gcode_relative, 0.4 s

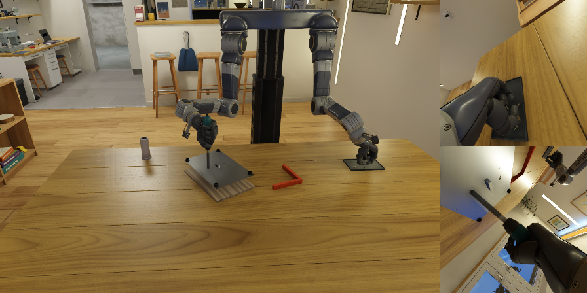R 578 -354 203, 99 -10 -11, 7 97 -21, 0, tips 35 64 103, 20 37 69, 5 36 69, -9 32 65, -21 30 63. L 459 329 16, 1 -3 -100, 33 -94 4, 2, tips 17 -35 107, 18 -59 108, 7 -43 74, -10 -40 66, -22 -39 60. Base. Camera 1568 -334 677, -90 3 -44, 4 100 -2

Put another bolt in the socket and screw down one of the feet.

T1 G91 G1 X0.1 Y0.3 Z-0.1
T2 G91 G1 X1.2 Y1.6 Z-16.4 A0.0 B-0.1 C1.3 S1.1
